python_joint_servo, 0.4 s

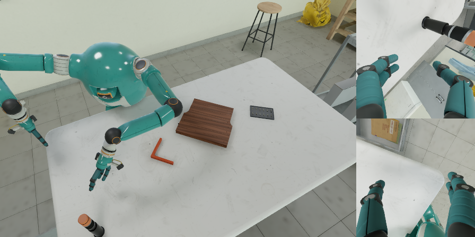R joints 143 92 -119 120 -75 72 -6, 441 -301 123, 0 0 -100, -57 -82 0, 126, tips 0 -75 146, 12 74 147, -12 74 147. L joints 101 62 -63 94 -106 57 48, 677 109 156, 54 -36 -76, 80 -6 60, 72, tips 0 45 146, 12 -44 147, -12 -44 147. Torso joints 377. Base. Camera 1044 510 1065, -64 -6 -77, -8 100 -1
right.servo_j([2.503, 1.597, -2.084, 2.091, -1.309, 1.261, -0.108])
right.gripper.move(0.126)
right.move_thumb(0.000, -0.075, 0.146)
right.move_index(0.012, 0.074, 0.147)
right.move_middle(-0.012, 0.074, 0.147)
left.servo_j([1.766, 1.086, -1.104, 1.643, -1.856, 0.990, 0.840])
left.gripper.move(0.072)
left.move_thumb(0.000, 0.045, 0.146)
left.move_index(0.012, -0.044, 0.147)
left.move_middle(-0.012, -0.044, 0.147)
torso.move(0.377)
base.move(0.000, 0.000, 0.000)

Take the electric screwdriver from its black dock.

right.servo_j([2.503, 1.597, -2.084, 2.090, -1.309, 1.261, -0.108])
left.servo_j([1.522, 1.117, -0.939, 1.680, -2.171, 0.673, 1.396])
left.gripper.move(0.076)
left.move_thumb(0.000, 0.047, 0.145)
left.move_index(0.012, -0.046, 0.146)
left.move_middle(-0.012, -0.046, 0.147)
